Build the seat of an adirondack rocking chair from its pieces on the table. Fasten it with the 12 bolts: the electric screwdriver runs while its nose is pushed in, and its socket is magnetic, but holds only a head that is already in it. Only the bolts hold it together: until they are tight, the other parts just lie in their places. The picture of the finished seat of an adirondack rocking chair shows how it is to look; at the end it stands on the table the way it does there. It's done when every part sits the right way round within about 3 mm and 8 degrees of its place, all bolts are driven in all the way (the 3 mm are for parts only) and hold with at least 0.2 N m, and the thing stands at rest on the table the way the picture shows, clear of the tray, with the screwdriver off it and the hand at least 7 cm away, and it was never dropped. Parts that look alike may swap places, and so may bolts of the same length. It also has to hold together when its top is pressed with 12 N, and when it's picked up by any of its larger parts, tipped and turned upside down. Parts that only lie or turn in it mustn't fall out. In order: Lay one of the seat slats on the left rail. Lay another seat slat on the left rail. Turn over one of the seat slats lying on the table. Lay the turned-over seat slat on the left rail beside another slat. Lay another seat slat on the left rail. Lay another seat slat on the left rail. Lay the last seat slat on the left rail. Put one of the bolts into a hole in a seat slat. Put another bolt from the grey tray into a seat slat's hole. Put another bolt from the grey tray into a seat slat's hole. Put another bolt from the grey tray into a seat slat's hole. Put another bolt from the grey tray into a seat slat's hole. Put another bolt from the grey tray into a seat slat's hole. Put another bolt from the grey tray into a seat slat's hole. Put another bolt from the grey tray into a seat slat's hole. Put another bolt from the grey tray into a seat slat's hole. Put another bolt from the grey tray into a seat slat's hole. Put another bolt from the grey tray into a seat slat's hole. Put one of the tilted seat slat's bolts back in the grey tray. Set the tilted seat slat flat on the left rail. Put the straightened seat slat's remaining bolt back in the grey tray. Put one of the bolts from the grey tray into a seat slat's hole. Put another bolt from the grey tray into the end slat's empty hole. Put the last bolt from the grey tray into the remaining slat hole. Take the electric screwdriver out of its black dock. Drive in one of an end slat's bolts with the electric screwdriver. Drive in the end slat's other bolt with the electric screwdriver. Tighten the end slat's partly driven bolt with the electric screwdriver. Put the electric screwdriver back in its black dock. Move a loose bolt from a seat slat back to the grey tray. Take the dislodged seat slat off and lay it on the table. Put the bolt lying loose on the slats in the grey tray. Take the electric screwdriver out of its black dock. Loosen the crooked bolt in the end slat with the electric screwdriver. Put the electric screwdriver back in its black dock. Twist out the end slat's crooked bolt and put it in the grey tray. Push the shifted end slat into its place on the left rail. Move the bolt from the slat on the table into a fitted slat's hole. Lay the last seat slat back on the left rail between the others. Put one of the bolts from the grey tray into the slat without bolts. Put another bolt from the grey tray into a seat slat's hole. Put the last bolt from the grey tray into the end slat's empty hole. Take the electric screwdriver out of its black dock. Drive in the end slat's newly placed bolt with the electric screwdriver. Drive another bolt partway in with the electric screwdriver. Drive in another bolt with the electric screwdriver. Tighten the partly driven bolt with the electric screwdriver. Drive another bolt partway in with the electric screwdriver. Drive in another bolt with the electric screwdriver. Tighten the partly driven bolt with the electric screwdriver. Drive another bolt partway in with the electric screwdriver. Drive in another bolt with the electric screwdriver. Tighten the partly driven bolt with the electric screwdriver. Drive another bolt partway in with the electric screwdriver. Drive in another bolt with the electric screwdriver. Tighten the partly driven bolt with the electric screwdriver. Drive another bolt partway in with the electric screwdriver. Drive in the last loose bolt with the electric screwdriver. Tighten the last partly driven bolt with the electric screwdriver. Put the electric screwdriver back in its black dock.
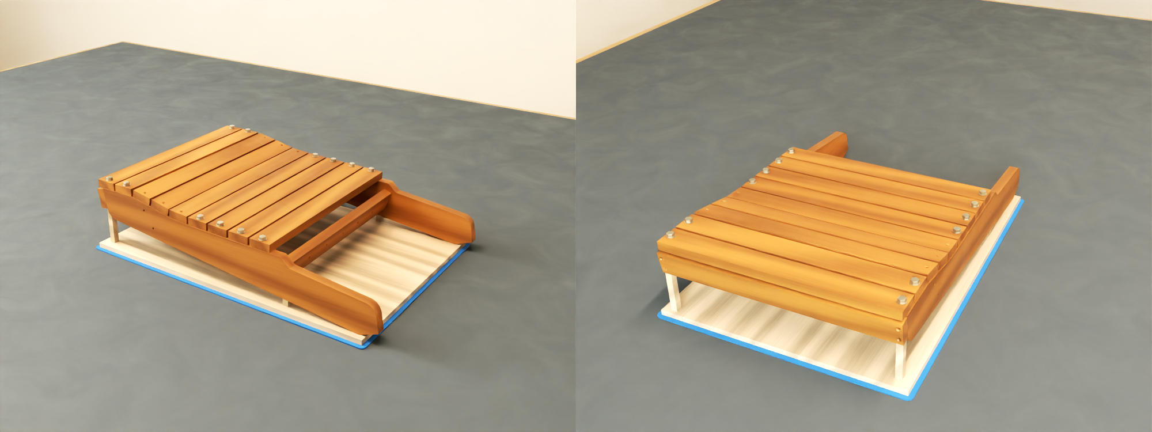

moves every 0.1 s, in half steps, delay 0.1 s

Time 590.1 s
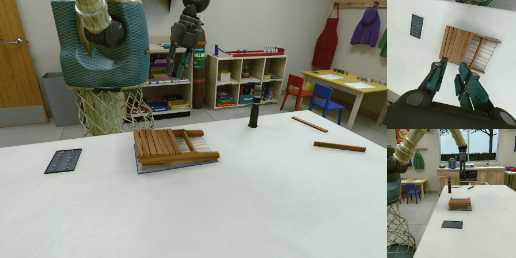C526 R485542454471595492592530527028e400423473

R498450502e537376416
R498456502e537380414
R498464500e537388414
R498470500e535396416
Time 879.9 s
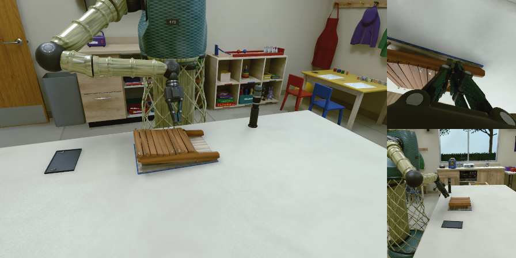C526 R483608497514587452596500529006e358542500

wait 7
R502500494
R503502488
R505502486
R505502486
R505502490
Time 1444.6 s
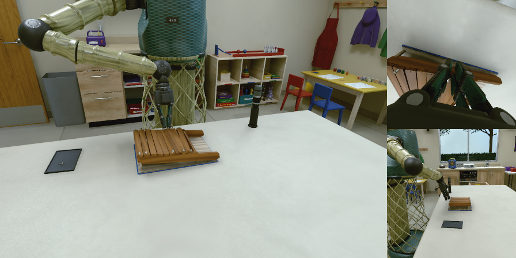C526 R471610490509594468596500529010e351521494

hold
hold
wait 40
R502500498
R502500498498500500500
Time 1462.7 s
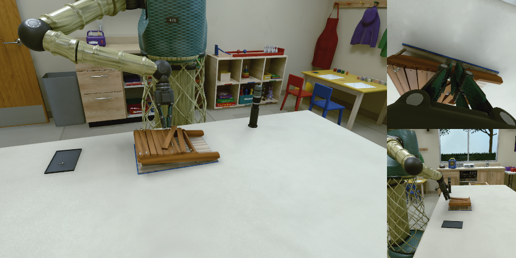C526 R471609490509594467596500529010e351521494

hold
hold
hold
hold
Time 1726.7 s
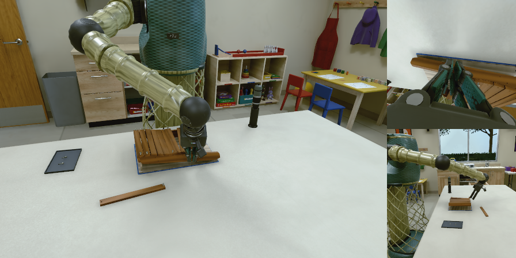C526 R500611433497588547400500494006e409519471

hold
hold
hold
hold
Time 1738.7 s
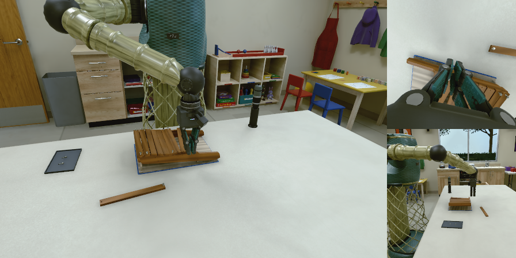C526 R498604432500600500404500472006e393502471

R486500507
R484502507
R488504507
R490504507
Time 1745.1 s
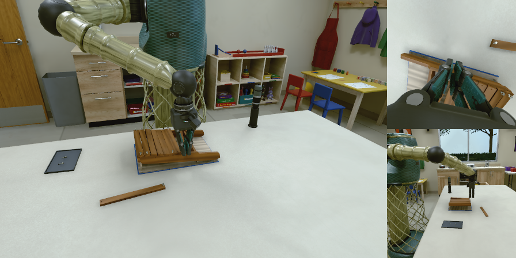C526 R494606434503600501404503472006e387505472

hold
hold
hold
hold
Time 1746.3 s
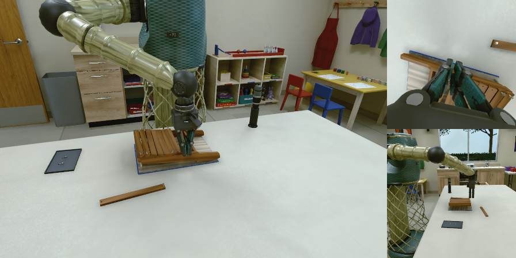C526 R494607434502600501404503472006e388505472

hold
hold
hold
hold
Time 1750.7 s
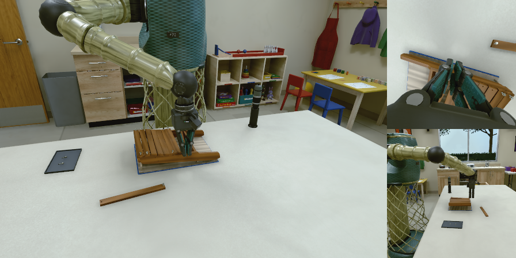C526 R494607434503600501404503472006e388505472

hold
hold
hold
hold
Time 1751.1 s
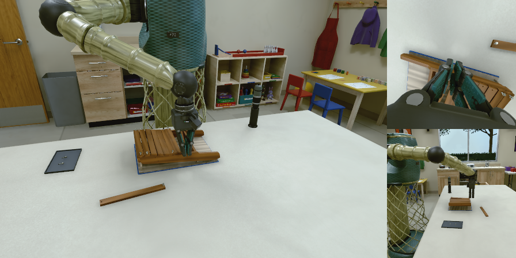C526 R494607434503600501404503472006e388505472

hold
hold
hold
hold
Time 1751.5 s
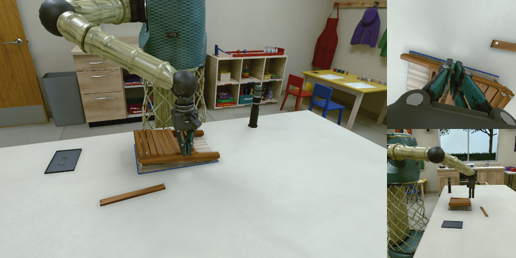C526 R494607434503600501404503472006e388505472

hold
hold
hold
hold
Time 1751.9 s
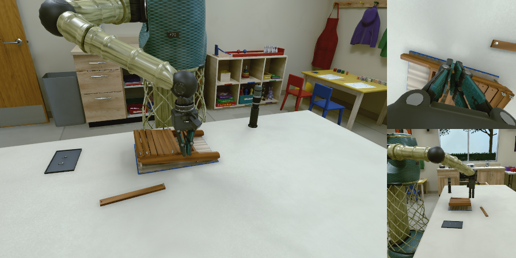C526 R494607434503600501404503472006e388505472

hold
hold
hold
hold
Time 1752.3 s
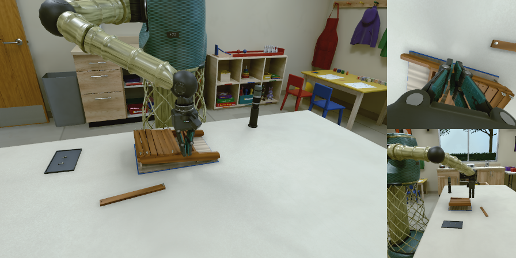C526 R494607434503600501404503472006e388505472

hold
hold
hold
hold
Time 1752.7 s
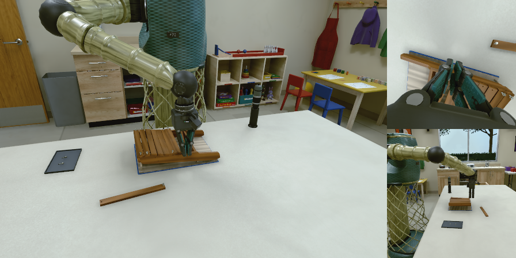C526 R494607434503600501404503472006e388505472

hold
hold
hold
hold
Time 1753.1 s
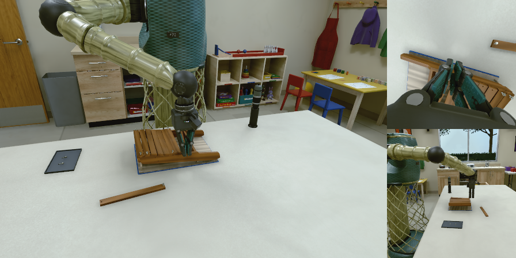C526 R494607434503600501404503472006e388505472

hold
hold
hold
hold
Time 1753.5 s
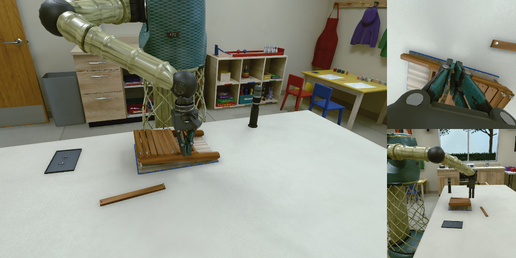C526 R494607434503600501404503472006e388505472

hold
hold
hold
hold
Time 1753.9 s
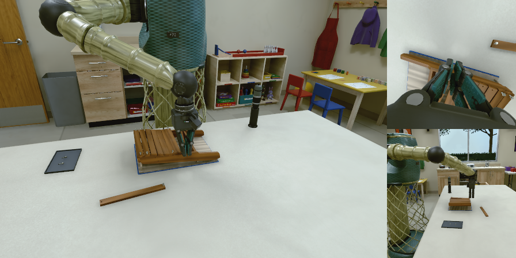C526 R494607434503600501404503472006e388505472

hold
hold
hold
R500500500500500498500
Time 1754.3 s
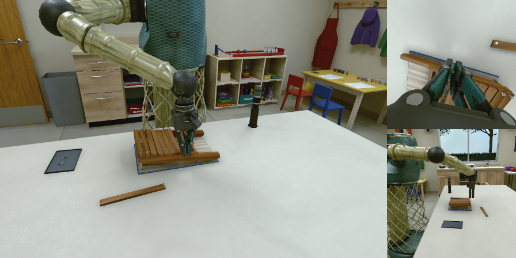C526 R494607434503600501404503472006e388505472

hold
R502500500500500498500
R504500502
hold
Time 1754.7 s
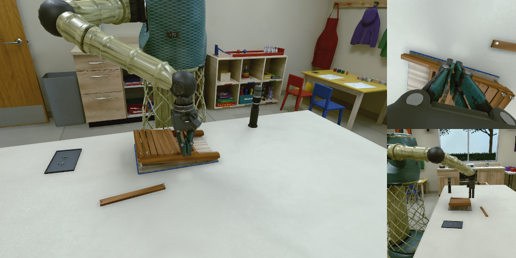C526 R494607434504600501404504472006e387505472

R506500502
hold
R506500502
hold
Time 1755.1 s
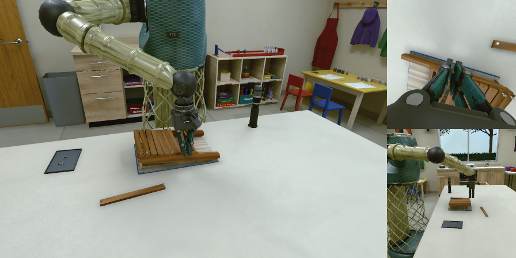C526 R494607434503600501404504471006e388505472

R506500502
R506500502
R506500502
hold
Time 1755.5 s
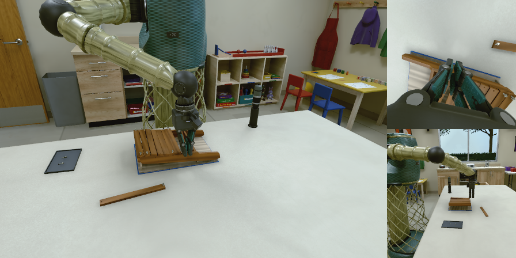C526 R495607434503600501404504471006e388505472

hold
R504500500
hold
hold
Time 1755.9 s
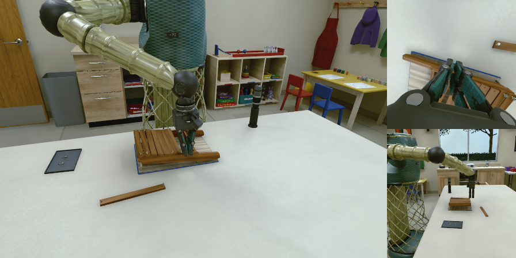C526 R495607434503600501404504471006e388505472

hold
hold
hold
hold
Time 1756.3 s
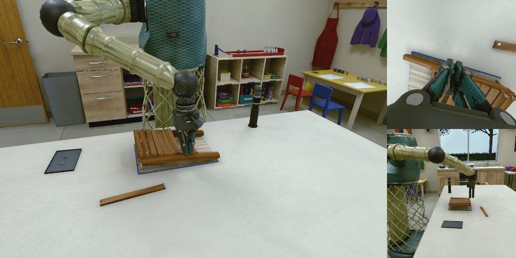C526 R496607434504600501404504471006e388505472

hold
hold
hold
hold
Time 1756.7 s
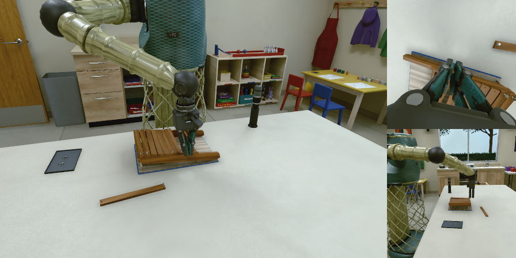C526 R496607434504600501404504472006e388505472

hold
hold
hold
hold
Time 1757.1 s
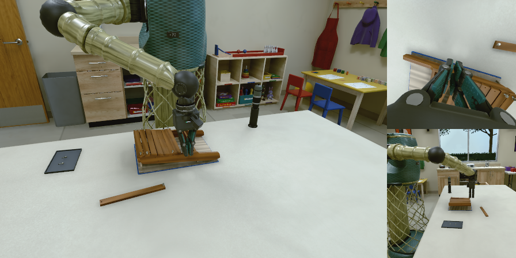C526 R496607434504600501404504472006e388505472

hold
hold
hold
hold
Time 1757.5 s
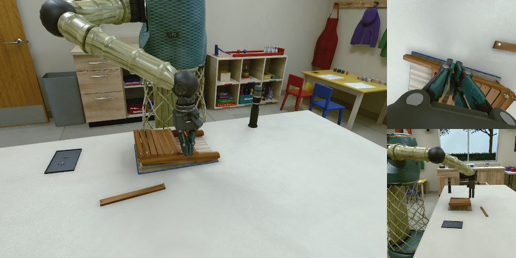C526 R496607434504600501404504472006e388505472

hold
hold
hold
hold
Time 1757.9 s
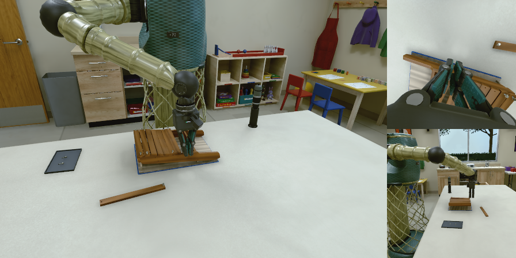C526 R496607434504600501404504472006e388505472

hold
hold
hold
hold
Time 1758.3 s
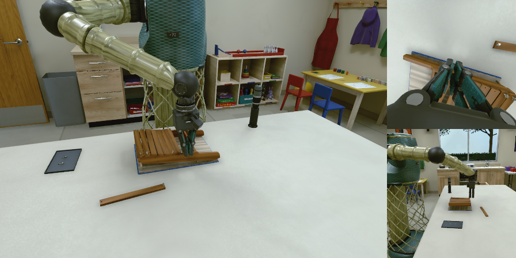C526 R496607434504600501404504472006e388505472

hold
hold
hold
hold
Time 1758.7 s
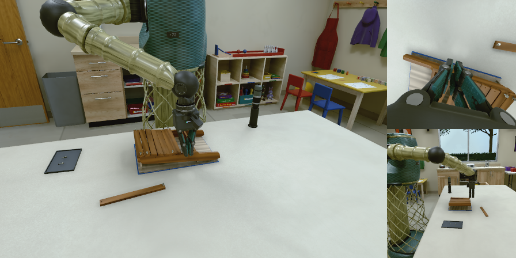C526 R496607434504600501404504472006e388505472

hold
hold
hold
hold
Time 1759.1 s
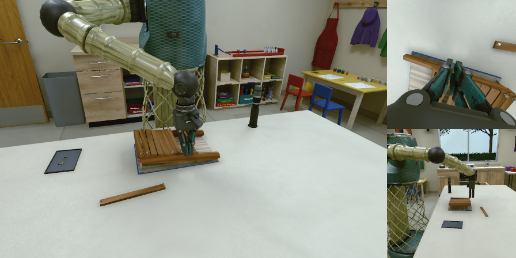C526 R496607434504600501404504472006e388505472

hold
hold
hold
hold
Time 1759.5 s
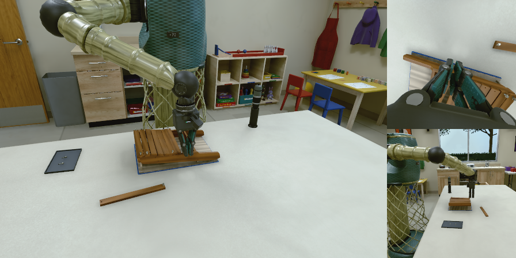C526 R496607434504600501404504472006e388505472

hold
hold
hold
hold
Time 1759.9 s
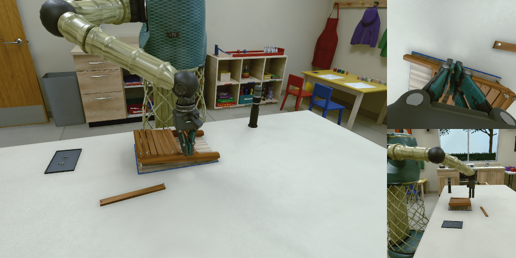C526 R496607434504600501404504472006e388505472

hold
hold
hold
R502500502
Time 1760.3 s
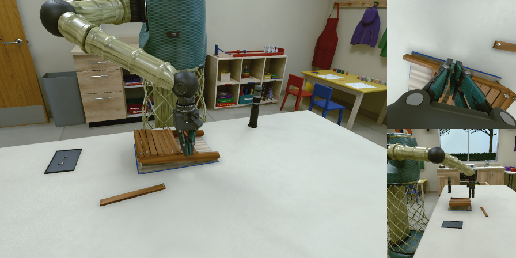C526 R496607434504600501404504472006e388505472

hold
R504500502
hold
R504500502
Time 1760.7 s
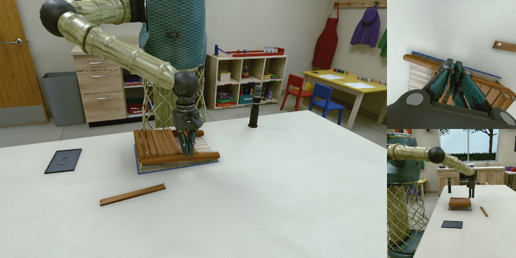C526 R496607434504600501404504472006e388505472

R506500502
hold
R506500502
hold
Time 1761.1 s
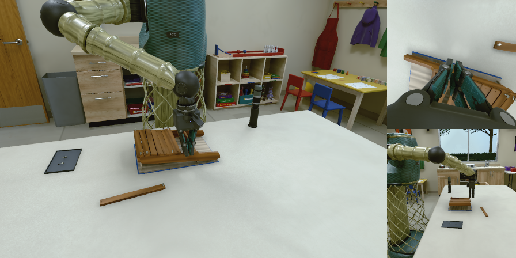C526 R496607434503600501404504471006e389505472

R504500502
R506500502
hold
R506500502
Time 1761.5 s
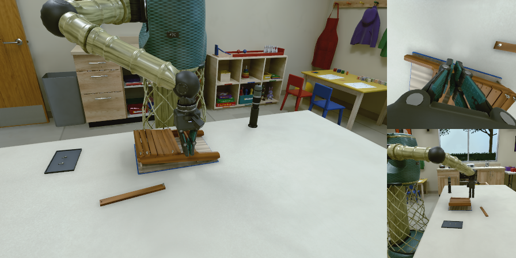C526 R497607434503600501404504471006e389505472

R506500502
R506498502
R506498502
R508498502
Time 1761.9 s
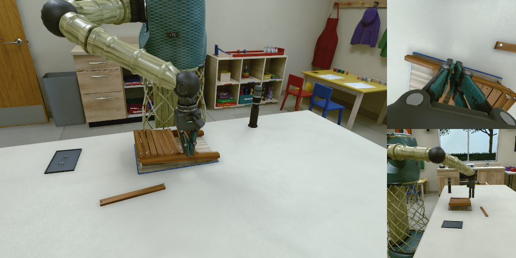C526 R497607434503600501404504471006e390505472

hold
R510498503
R502500500
hold
hold
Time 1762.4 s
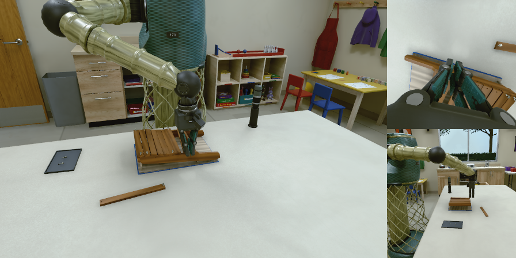C526 R497607435503600501404503471006e390505472

hold
hold
hold
hold
hold
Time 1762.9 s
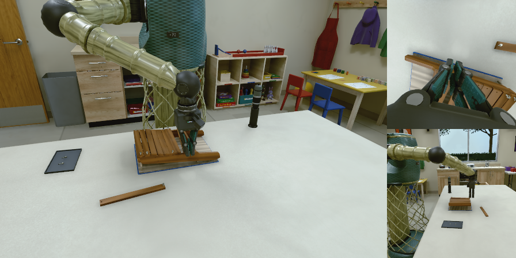C526 R497607434503600501404504472006e390505472

hold
hold
hold
hold
hold
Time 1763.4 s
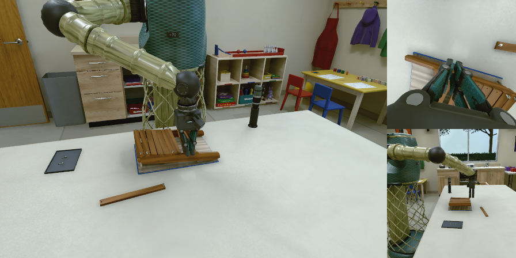C526 R497607434504600501404504472006e390505472

hold
hold
hold
hold
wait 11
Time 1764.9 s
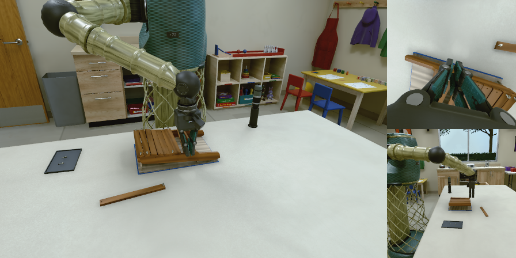C526 R497607434504600501404504472006e389506472

hold
hold
hold
hold
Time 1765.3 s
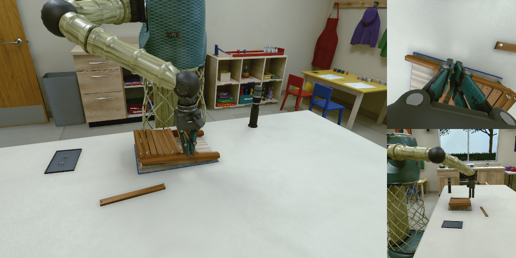C526 R497607435504600501404504472006e390505472

hold
hold
hold
hold
hold
